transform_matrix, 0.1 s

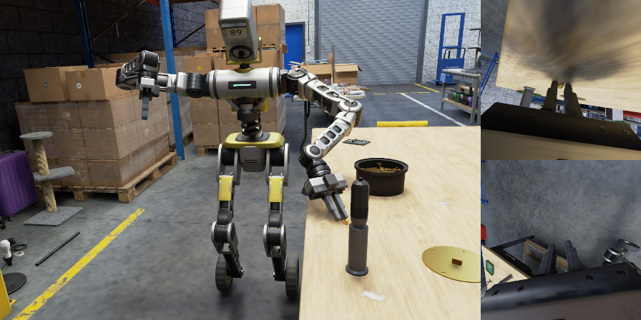R 409 -299 275, 42 0 -91, -78 -50 -37, 19. L 629 370 16, 65 40 -64, -53 85 0, 14. Base. Camera 1583 308 467, -94 -21 -28, -20 98 -6
right matrix: 0.453 -0.785 0.423 0.409 -0.867 -0.498 0.005 -0.299 0.207 -0.369 -0.906 0.275; gripper: 0.019
left matrix: -0.545 -0.526 0.652 0.629 -0.336 0.850 0.405 0.370 -0.768 0.001 -0.641 0.016; gripper: 0.014
base: 0.000 0.000 0.000

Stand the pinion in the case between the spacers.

left matrix: -0.545 -0.526 0.653 0.630 -0.336 0.851 0.405 0.370 -0.768 0.001 -0.640 0.015
